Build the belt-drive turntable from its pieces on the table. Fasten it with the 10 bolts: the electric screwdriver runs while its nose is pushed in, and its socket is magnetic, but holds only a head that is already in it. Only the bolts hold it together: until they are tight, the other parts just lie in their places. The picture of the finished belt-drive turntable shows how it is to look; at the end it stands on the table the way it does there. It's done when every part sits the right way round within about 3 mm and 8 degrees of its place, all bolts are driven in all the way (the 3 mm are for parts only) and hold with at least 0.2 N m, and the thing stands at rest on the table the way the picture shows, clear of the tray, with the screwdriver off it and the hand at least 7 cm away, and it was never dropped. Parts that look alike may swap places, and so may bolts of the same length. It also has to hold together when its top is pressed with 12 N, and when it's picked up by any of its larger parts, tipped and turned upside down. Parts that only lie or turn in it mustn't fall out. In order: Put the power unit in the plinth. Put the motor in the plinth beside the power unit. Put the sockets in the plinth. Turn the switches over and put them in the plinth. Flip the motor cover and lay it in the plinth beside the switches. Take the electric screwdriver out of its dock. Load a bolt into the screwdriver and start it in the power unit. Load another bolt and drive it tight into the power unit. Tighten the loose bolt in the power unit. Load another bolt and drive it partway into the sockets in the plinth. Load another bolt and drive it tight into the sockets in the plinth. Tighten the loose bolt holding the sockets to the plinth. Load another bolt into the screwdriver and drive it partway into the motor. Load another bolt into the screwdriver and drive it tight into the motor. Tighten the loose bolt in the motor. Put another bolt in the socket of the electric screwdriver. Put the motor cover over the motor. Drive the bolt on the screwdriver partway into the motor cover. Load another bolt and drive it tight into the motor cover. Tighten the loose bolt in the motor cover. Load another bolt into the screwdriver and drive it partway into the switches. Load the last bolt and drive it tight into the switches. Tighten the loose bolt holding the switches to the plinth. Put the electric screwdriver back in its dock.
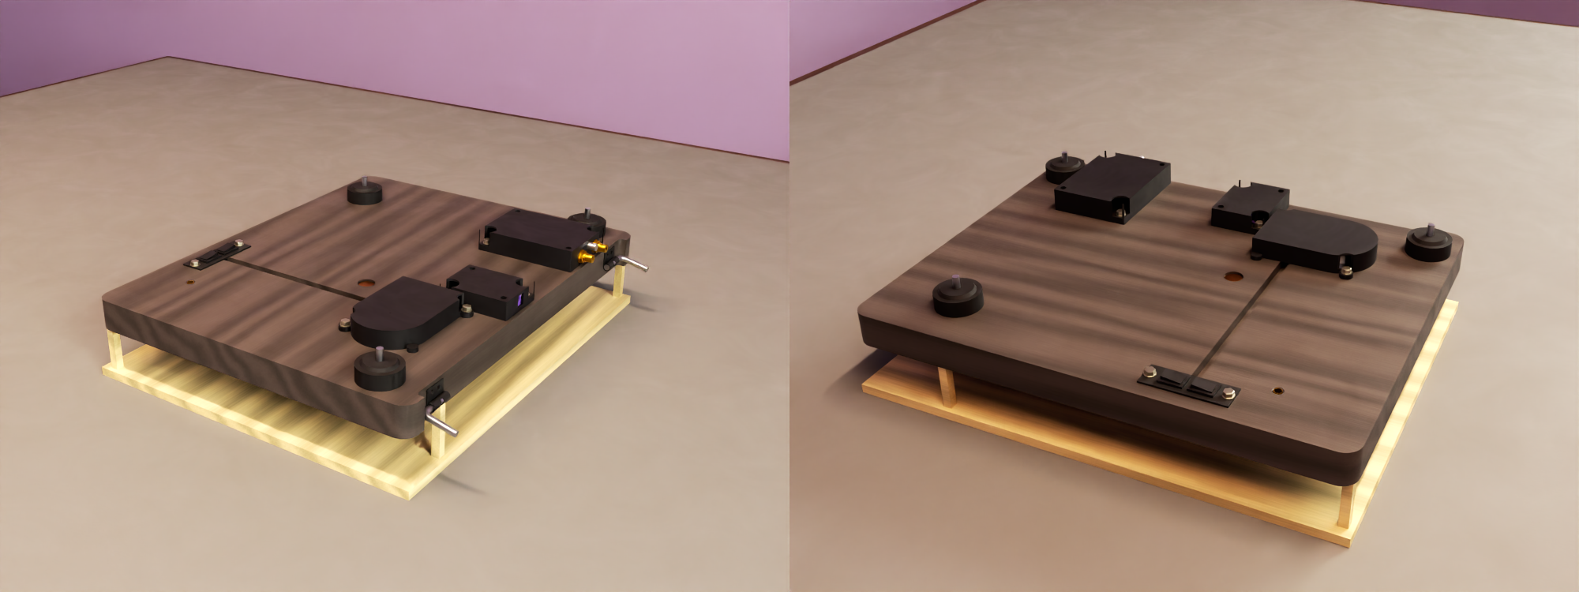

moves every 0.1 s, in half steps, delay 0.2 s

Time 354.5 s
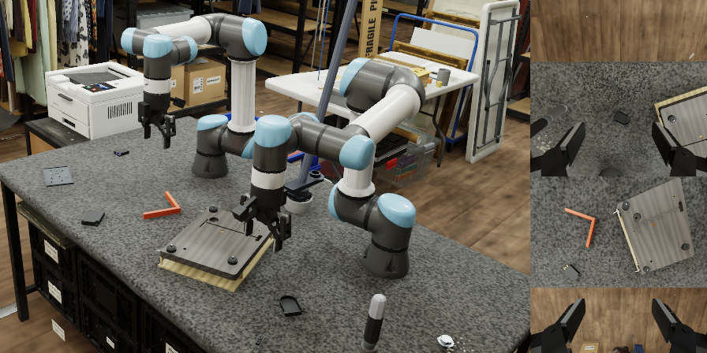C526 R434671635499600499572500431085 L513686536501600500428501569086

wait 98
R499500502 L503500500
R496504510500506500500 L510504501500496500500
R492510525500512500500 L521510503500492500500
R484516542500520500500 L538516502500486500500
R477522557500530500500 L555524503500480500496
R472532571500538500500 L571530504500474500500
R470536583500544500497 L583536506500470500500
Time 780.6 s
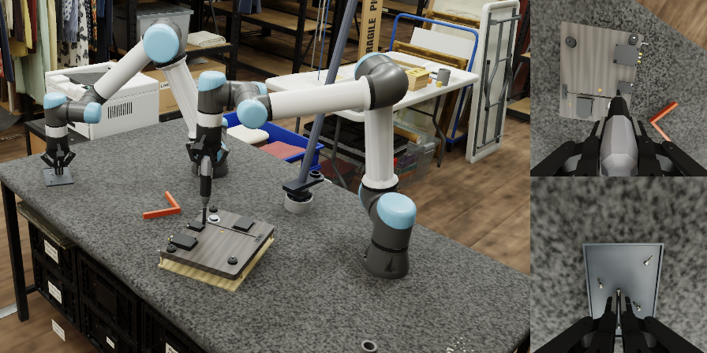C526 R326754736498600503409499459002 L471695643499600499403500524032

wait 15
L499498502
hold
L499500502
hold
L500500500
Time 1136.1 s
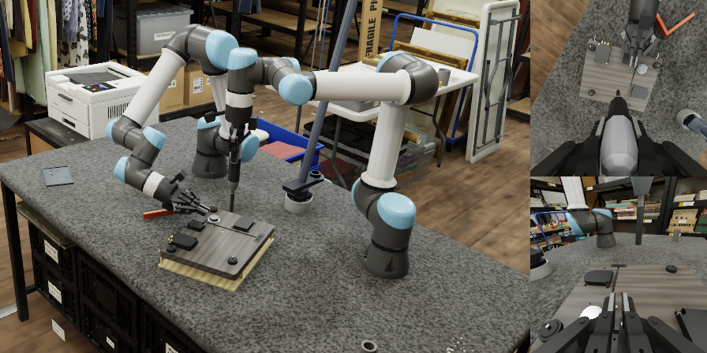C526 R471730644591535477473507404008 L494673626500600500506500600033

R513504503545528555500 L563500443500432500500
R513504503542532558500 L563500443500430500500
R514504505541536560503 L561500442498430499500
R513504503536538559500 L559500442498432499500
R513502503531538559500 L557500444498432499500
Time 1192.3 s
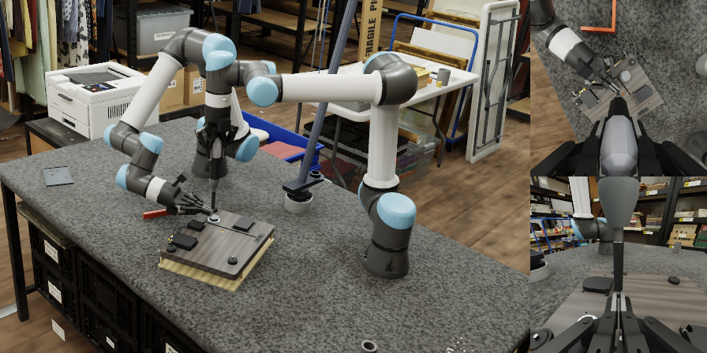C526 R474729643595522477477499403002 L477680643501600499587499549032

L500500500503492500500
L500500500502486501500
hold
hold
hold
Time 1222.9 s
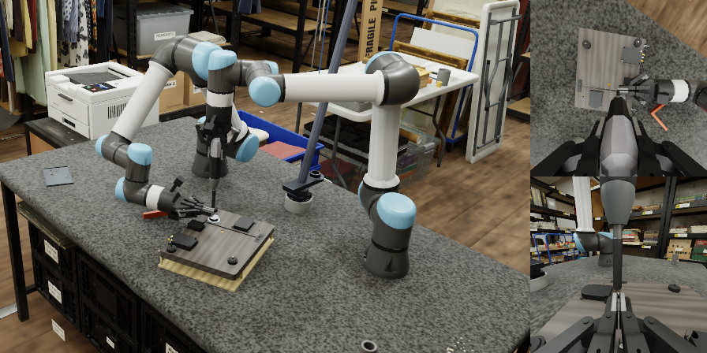C526 R475730643597507476476498403002 L477679643499600500403499523032

L500500500
L503500500
L504500498
hold
L497500497
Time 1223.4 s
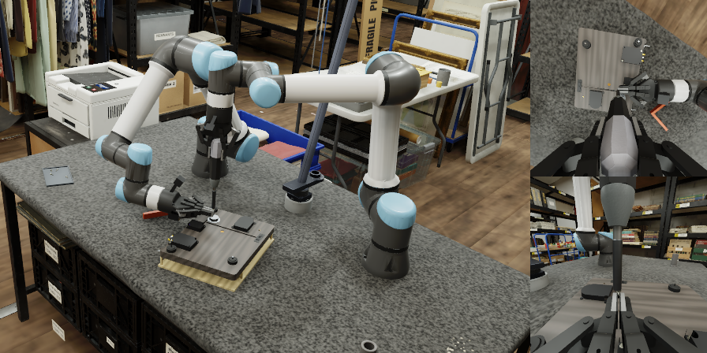C526 R475730643597507476476498403002 L477680643499600500403499523032

L494500498
L494500500
L499500504
L503500505
L504500501
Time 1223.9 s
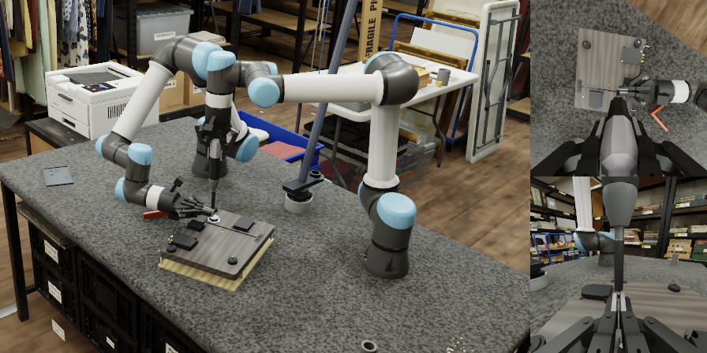C526 R475730643597507476476498403001 L477680642500600499403500523032

L505500497
hold
L498502496
L496502499
L496500502
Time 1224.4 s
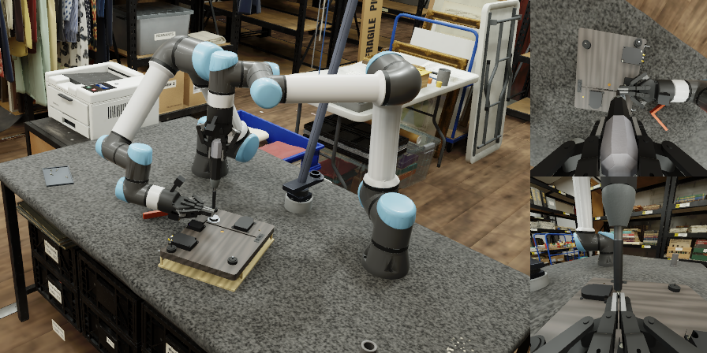C526 R475730642597507476476498403001 L478680642499600500403499523032

L499500504
L502500504
L503500503
L503500500
L500500497
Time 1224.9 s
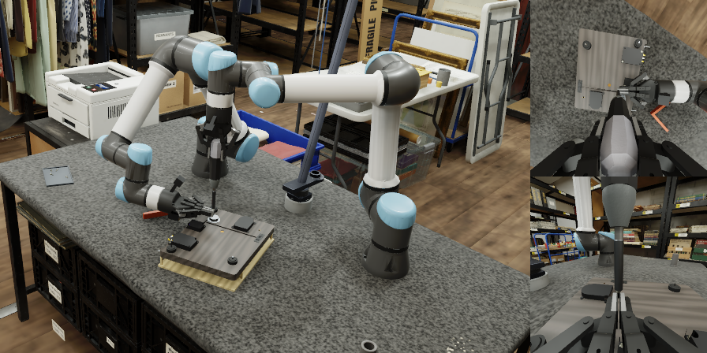C526 R475730643597507476476498403002 L477680643499600499403500523032

hold
L497500500
L497500503
hold
L502500501
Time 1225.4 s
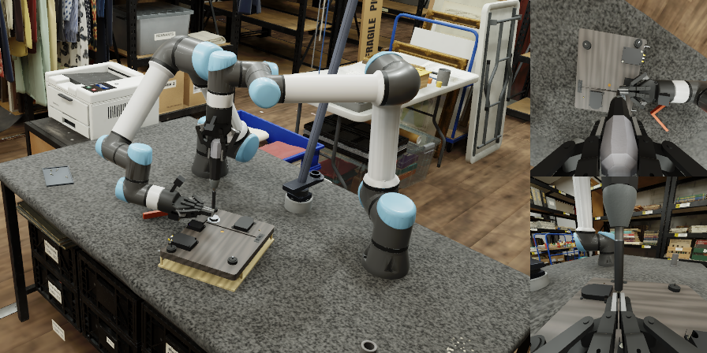C526 R475730643597507476476498403002 L477680642499600499403500523032

hold
hold
L500502500501514498500
L500502500501534498500
L500502500502546501500
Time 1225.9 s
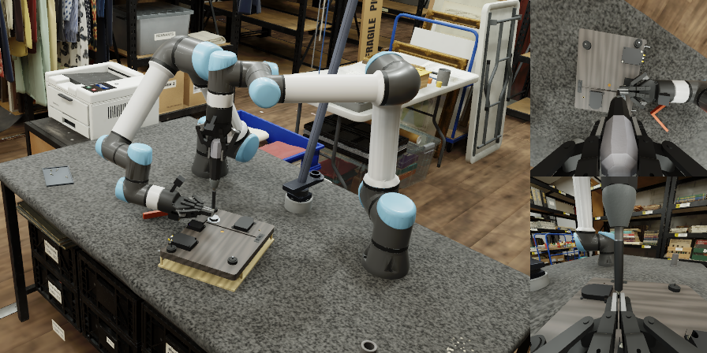C526 R475730643597507476476498403002 L477680643499600499403499523032

L500502500502552501500
L497502500501548498500
L499502502501540498500
L500502500502518501500
L500500500502490501500
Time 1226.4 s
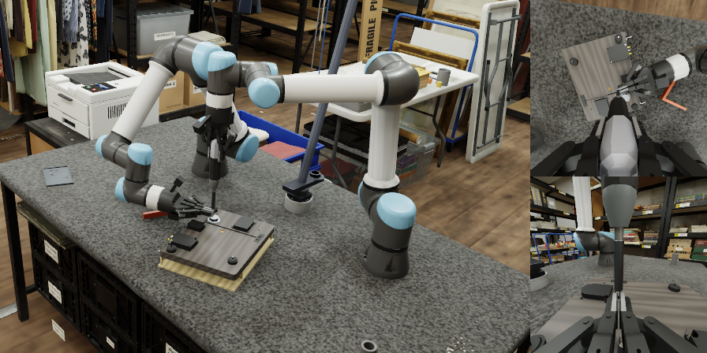C526 R475730643597507476476498403002 L477680643500600499422500563033

L500500500502484501500
hold
hold
hold
hold
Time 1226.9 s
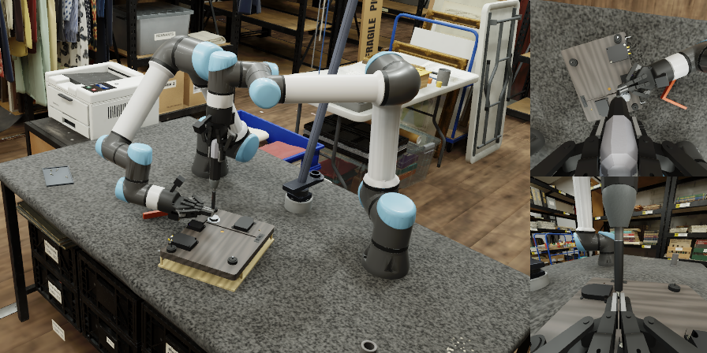C526 R475730643597507476476498403001 L477680643499600499421500561032

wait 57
L500498500
L500496500
L498496499
L498496499501510498500
L498496499500534500500
L499496502500554500500
L499496502500562500500
L500498500500554500500
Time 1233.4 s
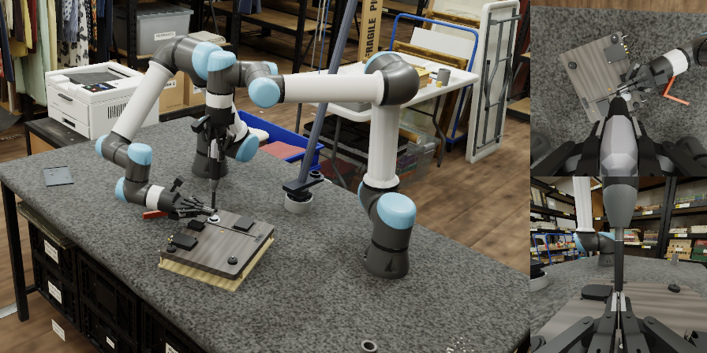C526 R475730642597507476476498403001 L477680642500600500429500570033

L500498500500528500500
L500500500
L503500500500500500500
hold
hold
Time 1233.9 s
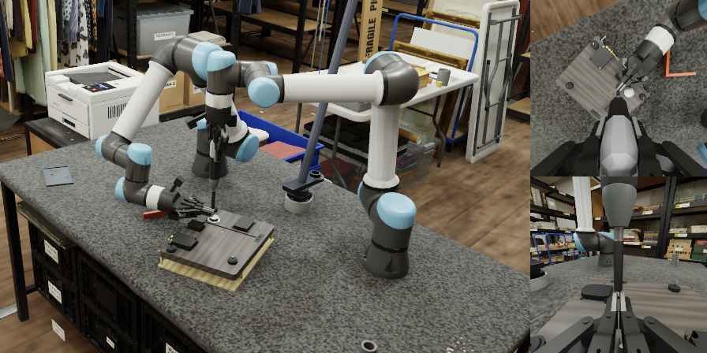C526 R475730643597507476476498403001 L477680642500600500458500591032

L497498500
hold
L499498502
L502498504
hold
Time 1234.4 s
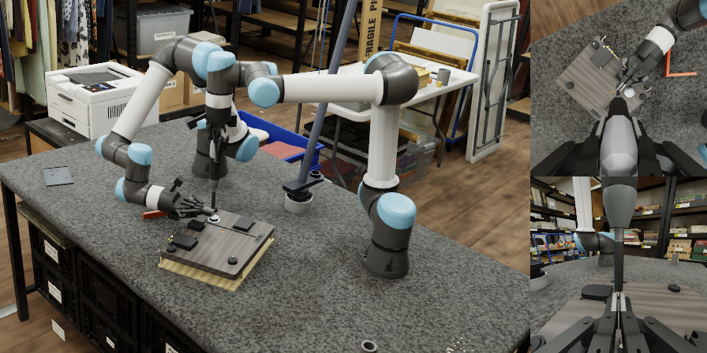C526 R475730643597507476476498403001 L477680642500600500458500591032

L503498500
hold
L500498497
L498500499
L499500502
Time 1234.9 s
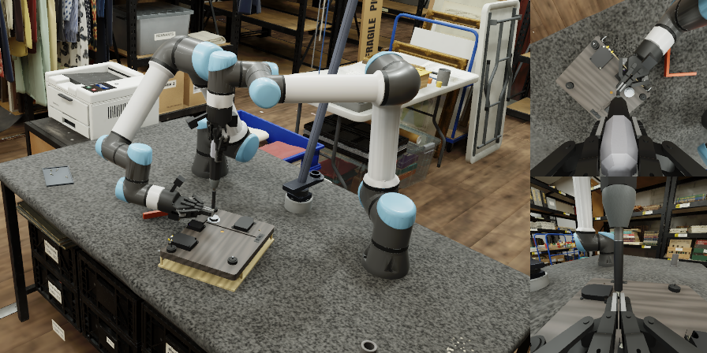C526 R475730643597507476476498403001 L477680643499600500458500591032

hold
hold
hold
hold
L500500500502504501500
L500500500502516501500
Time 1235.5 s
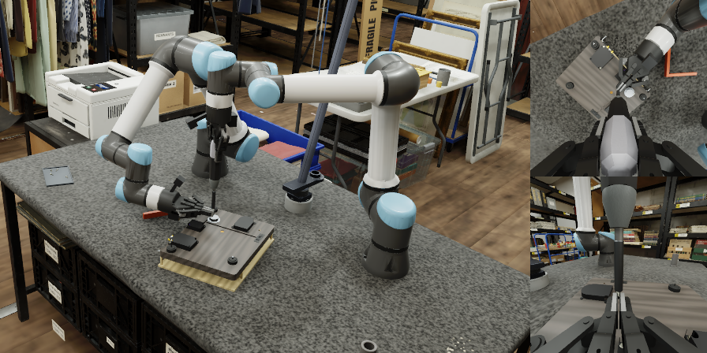C526 R475730643597507476476498403001 L477680643500600500458500591032

L500500500501526498500
L499502502501532498500
L499500502500526500500
L500500500502506501500
L500498500502492501500
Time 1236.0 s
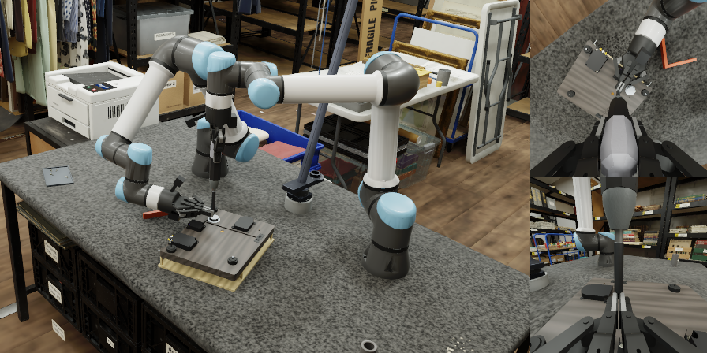C526 R475730643597507476476498403001 L477681643500600500475500597033

L500498500502492501500
hold
hold
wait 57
R500500500500500500514
hold
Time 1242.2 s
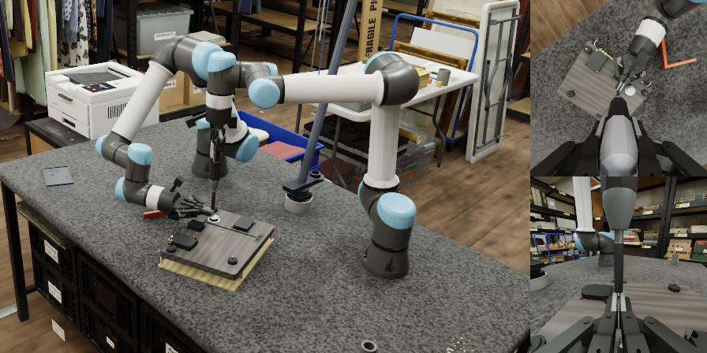C526 R475730643597507476476498403001 L477681643500600500475500597032

R500500500500500500492 L500498500
hold
hold
hold
hold
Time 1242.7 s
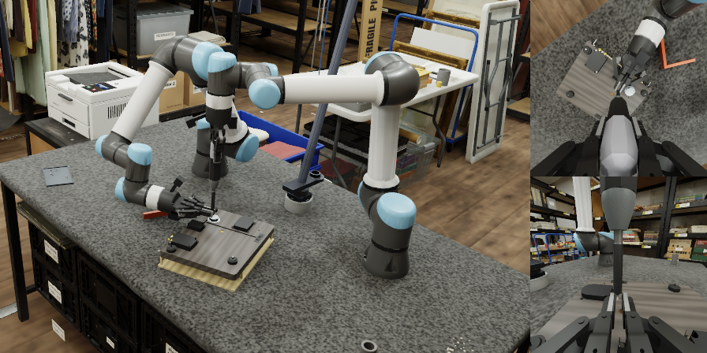C526 R475730643597507476476498403006 L477681643499600500475500597032

hold
hold
L500492500
L500484500
L499472502
L499462502
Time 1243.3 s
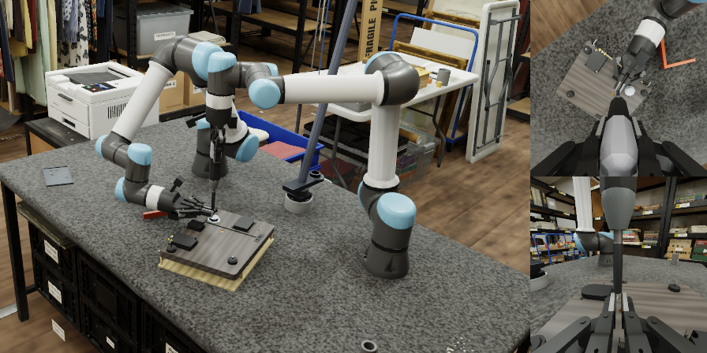C526 R475730643597507476476498403007 L477681643499600500475500597032

L502464501
L503472500
L501482498
hold
hold
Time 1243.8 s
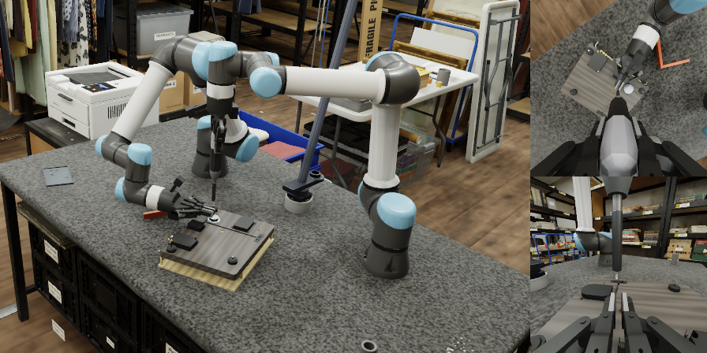C526 R475730643597507476476498403007 L477673643499600500475500597032

hold
hold
hold
hold
hold
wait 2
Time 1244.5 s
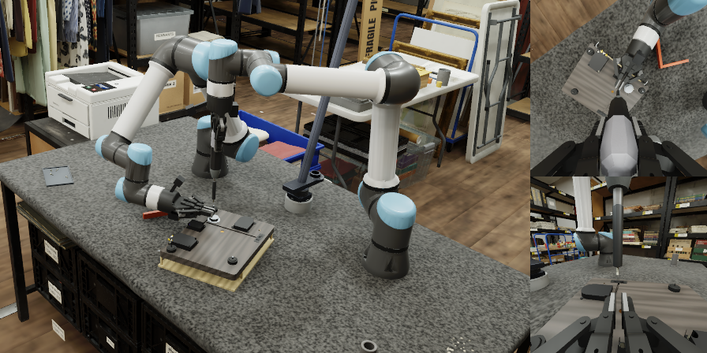C526 R475730643597507476476498403007 L477672643499600500475500597032

hold
hold
hold
hold
hold
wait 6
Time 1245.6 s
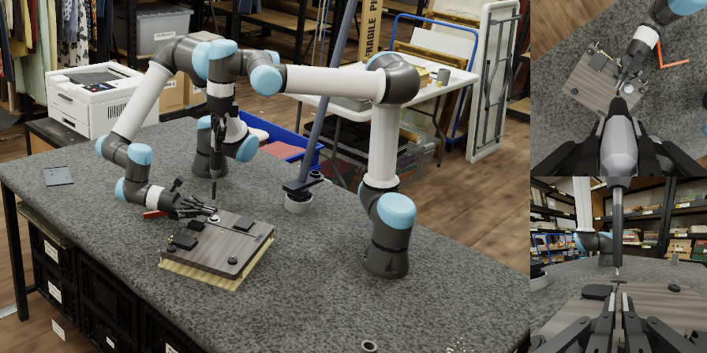C526 R475730643597507476476498403007 L477672643499600500475500597032

hold
hold
hold
hold
hold
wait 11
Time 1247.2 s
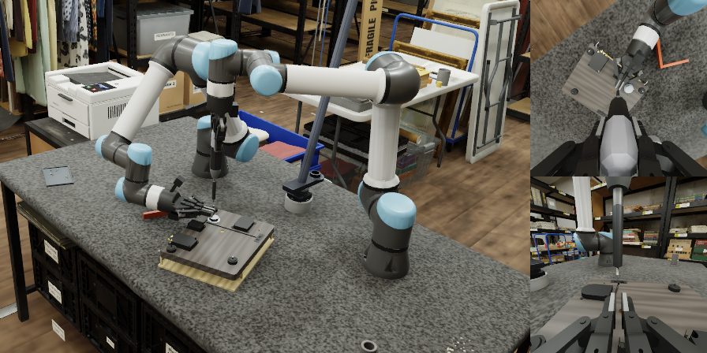C526 R475730643597507476476498403007 L477672643499600500475500597032

hold
hold
hold
hold
hold
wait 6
